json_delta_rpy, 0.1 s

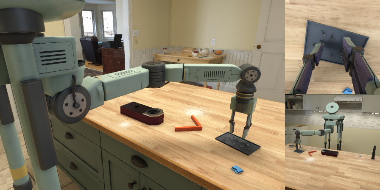R 807 -313 814, 0 0 -100, 4 -100 0, 40. Base. Camera -4 -515 1222, 69 65 -32, 68 -73 -1

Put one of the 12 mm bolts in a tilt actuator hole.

{"arm": {"position": {"x": -1.0, "y": -0.1, "z": 0.0}}}
